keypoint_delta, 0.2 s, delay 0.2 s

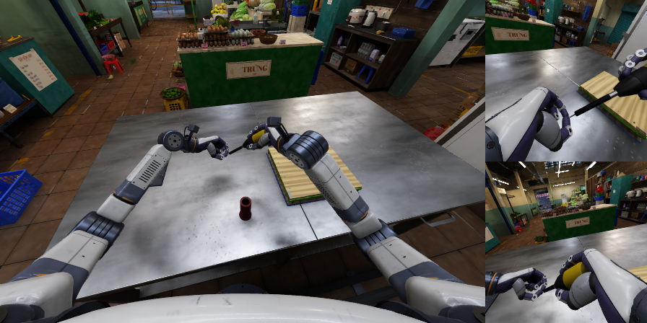R 30 371 428, -69 67 26, 23 -14 96, 27, tips 15 24 124, 25 65 125, 6 67 125, -10 43 56, -22 42 51. L -62 480 462, 70 67 -25, -30 -5 -95, 0, tips 18 -41 106, 19 -52 107, 6 -44 69, -10 -41 62, -22 -40 56. Base. Head 0 48. Camera 597, 0 74 67, 100 0 0

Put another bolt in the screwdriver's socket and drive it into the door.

R500499500504498514497502485t503529490i498488496m499488496r500500500l501499501 L500500500499499495501500504t500499500i501501499m500500500r500500500l500500499 B500500500
